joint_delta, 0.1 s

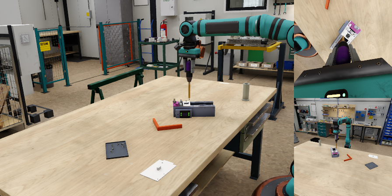R joints 12 4 89 0 88 94, 681 -132 1029, 1 2 -100, 96 -28 0, 35. Base. Camera 182 1325 1361, 45 -84 -30, -89 -45 -5

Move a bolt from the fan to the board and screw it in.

R518485519498487706465 B500500500
